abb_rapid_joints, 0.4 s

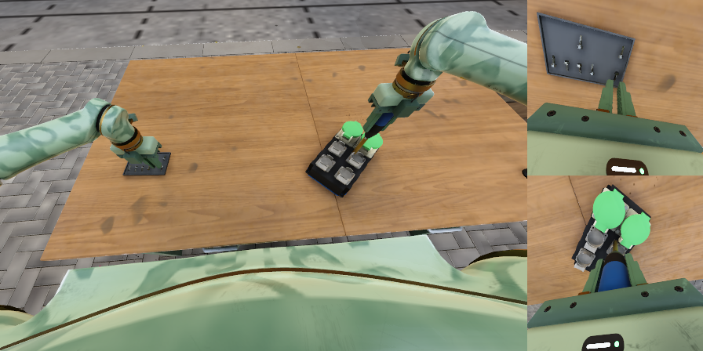R joints 84 67 -78 108 118 -109 76, 460 -350 184, 2 0 -100, 0 -100 0, 36. L joints 72 57 -84 95 -132 88 9, 479 335 46, 1 0 -100, -8 -100 0, 9. Torso joints 306. Base. Camera 141 -5 561, 45 -4 -89, -9 -100 0
T_ROB_R: MoveAbsJ [83.8,66.6,-77.9,107.9,118.3,-108.9,75.7], vmax, fine, tool0;
T_ROB_R: g_MoveTo 36.1;
T_ROB_L: MoveAbsJ [71.6,56.8,-84.5,94.9,-132.3,88.5,9.0], vmax, fine, tool0;
T_ROB_L: g_MoveTo 9.1;
Set_torso [305.8];
Set_base [0.0,0.0,0.0];

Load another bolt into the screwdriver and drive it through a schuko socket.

T_ROB_R: MoveAbsJ [83.2,66.5,-78.1,107.7,117.6,-108.4,75.4], vmax, fine, tool0;
T_ROB_R: g_MoveTo 26.2;
T_ROB_L: MoveAbsJ [70.1,55.9,-84.4,92.6,-131.7,86.7,8.5], vmax, fine, tool0;
T_ROB_L: g_MoveTo 9.6;
Set_base [0.0,0.1,0.0];
